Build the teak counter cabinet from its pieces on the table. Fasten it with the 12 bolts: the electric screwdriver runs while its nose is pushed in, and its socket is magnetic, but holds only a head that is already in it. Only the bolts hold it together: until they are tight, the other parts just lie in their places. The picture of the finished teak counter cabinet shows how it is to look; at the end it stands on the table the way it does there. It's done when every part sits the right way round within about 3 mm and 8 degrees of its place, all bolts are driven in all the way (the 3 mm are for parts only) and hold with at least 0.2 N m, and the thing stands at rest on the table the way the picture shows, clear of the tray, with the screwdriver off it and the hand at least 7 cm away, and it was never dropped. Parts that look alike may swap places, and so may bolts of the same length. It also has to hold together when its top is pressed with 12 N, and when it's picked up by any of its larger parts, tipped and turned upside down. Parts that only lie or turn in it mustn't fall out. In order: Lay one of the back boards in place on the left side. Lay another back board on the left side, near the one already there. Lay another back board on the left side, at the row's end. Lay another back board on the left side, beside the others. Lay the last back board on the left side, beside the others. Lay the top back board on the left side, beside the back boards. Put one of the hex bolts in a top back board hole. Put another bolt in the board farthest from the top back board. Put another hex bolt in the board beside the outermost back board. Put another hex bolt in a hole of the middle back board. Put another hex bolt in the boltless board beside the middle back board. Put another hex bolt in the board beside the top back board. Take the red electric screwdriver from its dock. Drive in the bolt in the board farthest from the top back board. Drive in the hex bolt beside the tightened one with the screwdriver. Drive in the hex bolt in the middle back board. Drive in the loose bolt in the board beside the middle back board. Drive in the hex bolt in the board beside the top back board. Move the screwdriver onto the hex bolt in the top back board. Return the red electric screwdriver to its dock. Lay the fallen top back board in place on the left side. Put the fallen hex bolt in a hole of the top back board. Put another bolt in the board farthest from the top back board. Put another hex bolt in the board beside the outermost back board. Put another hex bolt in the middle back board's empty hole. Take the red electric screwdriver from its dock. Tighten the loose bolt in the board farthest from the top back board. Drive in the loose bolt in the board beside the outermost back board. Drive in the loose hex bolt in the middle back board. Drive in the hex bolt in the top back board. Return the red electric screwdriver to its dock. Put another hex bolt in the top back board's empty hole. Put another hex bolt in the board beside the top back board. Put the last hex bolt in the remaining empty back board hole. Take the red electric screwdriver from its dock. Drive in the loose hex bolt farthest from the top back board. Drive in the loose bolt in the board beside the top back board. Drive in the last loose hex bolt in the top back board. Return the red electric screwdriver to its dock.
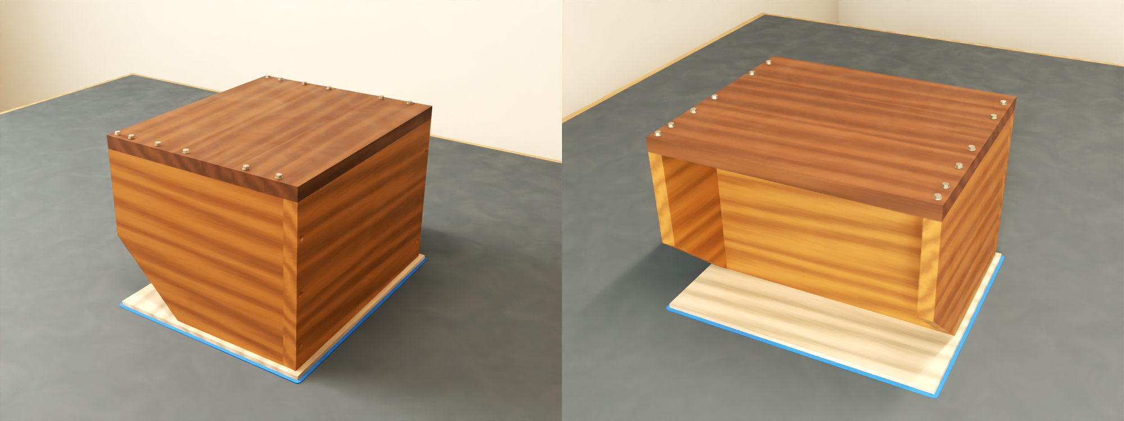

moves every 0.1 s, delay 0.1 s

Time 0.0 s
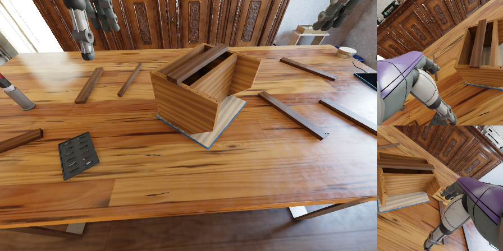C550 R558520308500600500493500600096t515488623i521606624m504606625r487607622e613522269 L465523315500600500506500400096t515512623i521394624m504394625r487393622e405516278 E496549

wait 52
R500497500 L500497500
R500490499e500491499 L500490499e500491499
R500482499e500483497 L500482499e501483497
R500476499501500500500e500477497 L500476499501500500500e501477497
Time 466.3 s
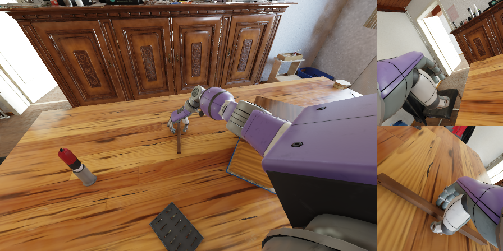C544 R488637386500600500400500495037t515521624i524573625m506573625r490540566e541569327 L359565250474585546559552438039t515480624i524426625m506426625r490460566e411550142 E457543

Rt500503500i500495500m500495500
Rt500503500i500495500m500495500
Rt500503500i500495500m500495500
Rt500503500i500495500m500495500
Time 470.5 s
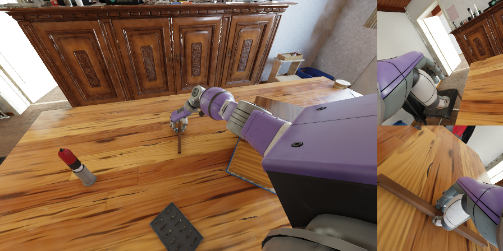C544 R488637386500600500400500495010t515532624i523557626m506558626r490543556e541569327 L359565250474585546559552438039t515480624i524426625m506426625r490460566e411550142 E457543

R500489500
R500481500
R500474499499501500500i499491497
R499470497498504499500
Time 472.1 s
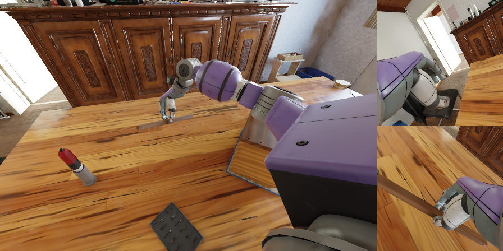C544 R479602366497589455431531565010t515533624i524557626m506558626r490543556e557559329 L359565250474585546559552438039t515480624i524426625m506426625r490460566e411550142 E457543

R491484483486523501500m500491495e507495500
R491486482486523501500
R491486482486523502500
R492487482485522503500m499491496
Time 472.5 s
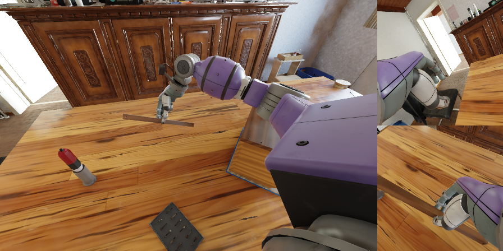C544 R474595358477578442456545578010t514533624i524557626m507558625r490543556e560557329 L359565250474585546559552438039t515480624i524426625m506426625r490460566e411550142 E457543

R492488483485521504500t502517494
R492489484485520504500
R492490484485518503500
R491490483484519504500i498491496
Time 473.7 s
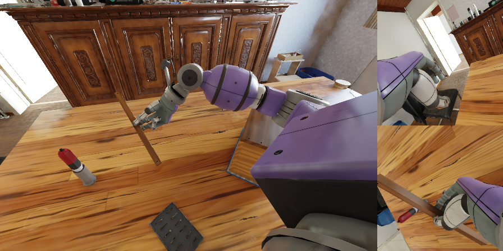C544 R460581335416522450501592539010t515533624i524557625m506558625r490543556e570559324 L359565250474585546559552438039t515480624i524426625m506426625r490460566e411550142 E457543

R489496484480514504500e503502497
R489496484480513504500
R491497485482511503500
R494499490487508502500
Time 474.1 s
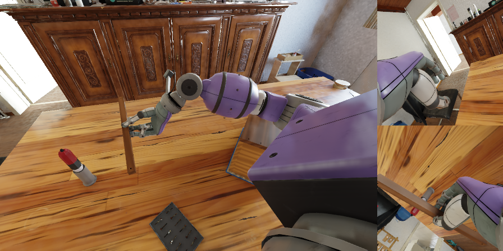C544 R455579329406504465501600509010t515533624i524557625m506558625r490543556e571561323 L359566250474585546559552438039t515480624i524426625m506426625r490460566e411550142 E457543

R496498494493504501500
R498499497497501501500
hold
R500500500500500500500
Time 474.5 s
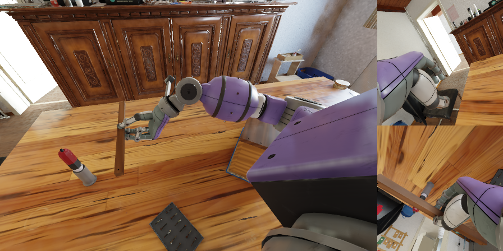C544 R453578327404499470499600499010t515533624i524557625m506558625r490543556e571563323 L359566250474585546559552438039t515480624i524426625m506426625r490460566e411550142 E457543

hold
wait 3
R500498500
R500494500
R500488500
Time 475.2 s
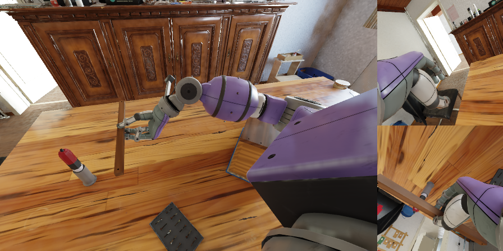C544 R453577327404499470499600499010t515533624i524557625m506558625r490543556e571563323 L359566250474585546559552438039t515480624i524426625m506426625r490460566e411550142 E457543

R500484500t503517495
R500486500
R500490500
R501495500t502517494
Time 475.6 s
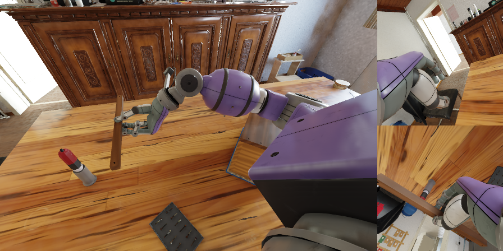C544 R453571327404499470499600500010t515533624i524557625m506558625r490543556e570561324 L359566250474585546559552438039t515480624i524426625m506426625r490460566e411550142 E457543

hold
hold
hold
hold
hold
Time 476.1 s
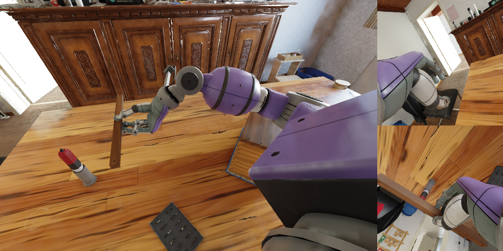C544 R453571327404499470499600500010t515533624i524557625m506558625r490543556e570561324 L359566250474585546559552438039t515480624i524426625m506426625r490460566e411550142 E457543

B499499498
B498496492
B495491483
R501500501 B492486473
B489481465
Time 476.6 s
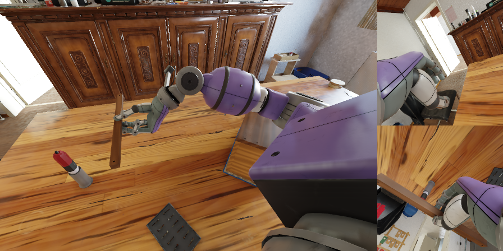C543 R454571327404500470500600500010t515533624i524557625m506558625r490543556e571561324 L359566250474585546559552438039t515480624i524426625m506426625r490460566e411550143 E457543

B487477458
B484473450
B483471445
B481469440
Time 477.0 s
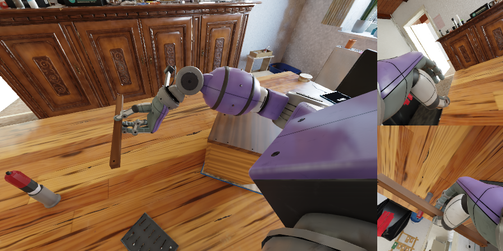C544 R453571327404499470500600500010t515533624i524557625m506558625r490543556e571561324 L359566250474585546559552438039t515480624i524426625m506426625r490460566e411550142 E457543

B479467436
B478465432
B478465432
B478465432
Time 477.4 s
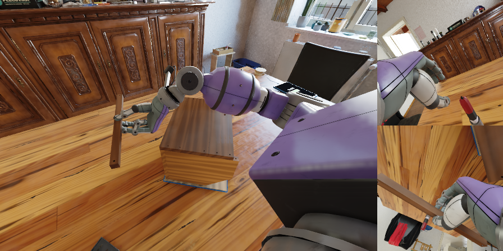C544 R453571327404499470499600500010t515533624i524557625m506558625r490543556e570561324 L359566250474585546559551438039t515480624i524426625m506426625r490460566e411550142 E457543

B479466433
B479466434
B480468438
Rt501517495 B482470442
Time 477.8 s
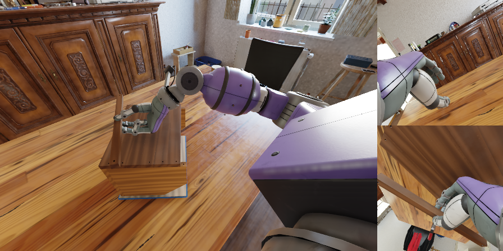C544 R453571327404499470499600499010t515533624i524557625m506558625r490543556e570561324 L359566250474585546559551438039t515480624i524426625m506426625r490460566e410550142 E457543

B484473449
B486477456
Rt502517494 B488481463
B491485470
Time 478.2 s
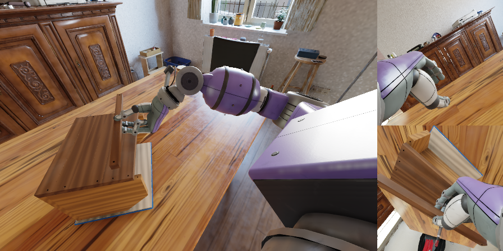C544 R453571327404499470499600499010t515533624i524557625m506558625r490543556e570561324 L359566250474585546559552438039t515480624i524426625m506426625r490460566e410550142 E457543

B494489479
B497493488
hold
hold
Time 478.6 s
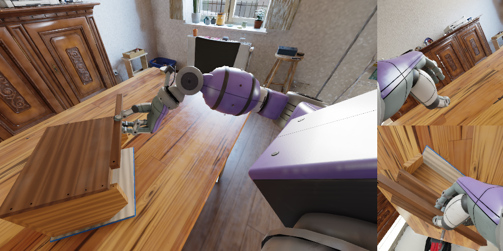C544 R453571327404499470499600499010t515533624i524557625m506558625r490543556e570561324 L359566250474585546559552438039t515480624i524426625m506426625r490460566e410550142 E456543

hold
hold
hold
hold
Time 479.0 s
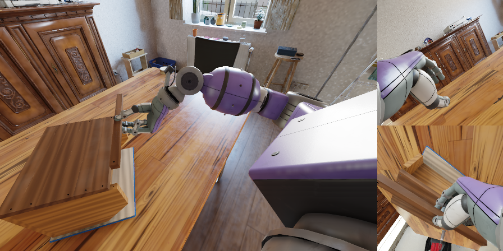C544 R453571327404499470499600500010t515533624i524557625m506558625r490543556e570561324 L359566250474585546559552438039t515480624i524426625m506426625r490460566e411550142 E457543

hold
hold
hold
hold
hold
hold
Ri499492497
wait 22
R499504500
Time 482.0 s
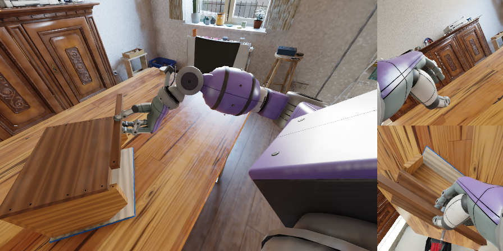C544 R453571327404499470499600500010t515533624i524557625m506558625r490543556e570561324 L359566250474585546559552438039t515480624i524426625m506426625r490460566e411550142 E457543

R498509499
R495516499
R492523500500500499500
R491528499
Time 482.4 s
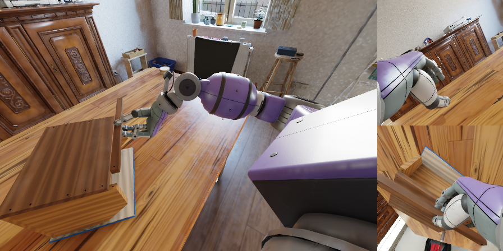C544 R452576326405500470500600499010t515533624i524557625m506558625r490543556e569563323 L359566250474585546559552438039t515480624i524426625m506426625r490460566e410550142 E457543

R491530498500500499500
R492525498
R493519499500500499500
R494513499
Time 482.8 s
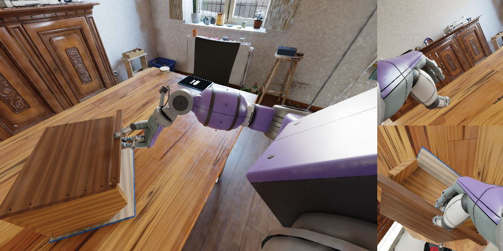C544 R448588326405501470501600499010t515533624i524557625m506558625r490543556e566569322 L359566250474585546559552438039t515480624i524426625m506426625r490460566e411550142 E457543

R495508499
R496505499
R497503499
hold
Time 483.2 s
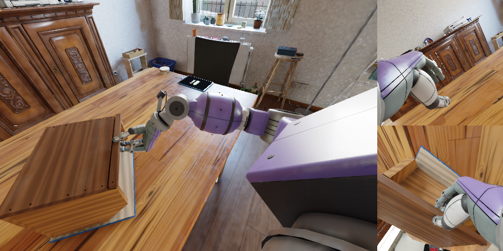C544 R446591325405501470501600499010t515533624i524557625m506558625r490543556e563571321 L359566250474585546559552438039t515480624i524426625m506426625r490460566e411550142 E457543

hold
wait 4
R500501500
hold
R500500500
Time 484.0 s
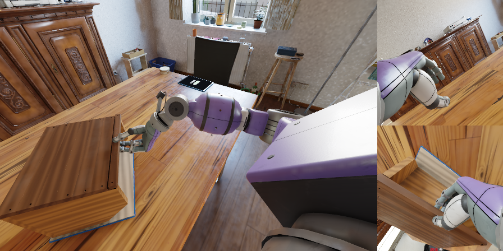C544 R446592325405501470501600499010t515533624i524557625m506558625r490543556e563571321 L359566250474585546559552438039t515480624i524426625m506426625r490460566e411550142 E457543

hold
hold
hold
Ri498491497
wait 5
Rt503517494
hold
